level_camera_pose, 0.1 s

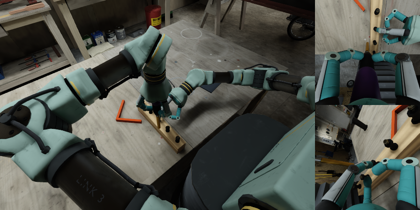R -16 559 385, -73 37 -57, 30 93 23, 14, tips 0 7 143, 17 10 109, -16 10 108. L -20 431 318, 0 100 0, 39 0 92, 24, tips 0 19 132, 20 -6 133, -16 -11 133. Base. Camera 661, -4 78 62, 100 5 0
R496640346427537443530593523014t500500500i500500500m500500500 L495608329500600500539500592024t500500500i500500500m500500500 B500500500

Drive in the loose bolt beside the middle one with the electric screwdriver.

R496640346427538443530593523015t500500501 L485608342500600500539500592009t500491495i487508491m512506492
